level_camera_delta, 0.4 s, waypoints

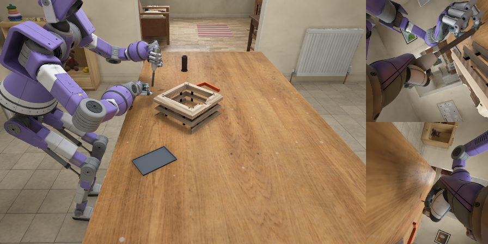R -164 589 1163, 76 42 49, -56 4 83, 0, tips 18 39 106, 19 51 108, 7 43 69, -10 41 62. L -95 422 1168, 73 6 -68, 66 17 73, 0, tips 35 -65 102, 20 -38 68, 5 -37 67, -10 -33 62. Base. Camera 638, 0 56 83, 100 -1 0

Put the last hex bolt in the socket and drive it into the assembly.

R499522509502502497500t500501499i500498498m500500500r500500500 L497513496500501500500t500498500i501493491m500491491r499490490
